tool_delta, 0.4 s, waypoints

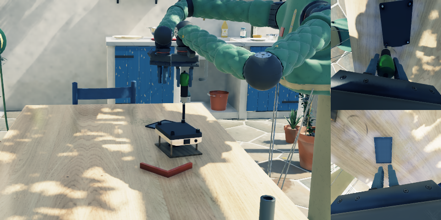R -8 382 2150, -1 100 -1, -90 0 43, 13. L 82 343 1873, 1 100 0, -100 1 -3, 37. Camera 593, 0 24 97, 100 -2 0

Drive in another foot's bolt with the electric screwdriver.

R501500500500500500500 L501501505499501500464
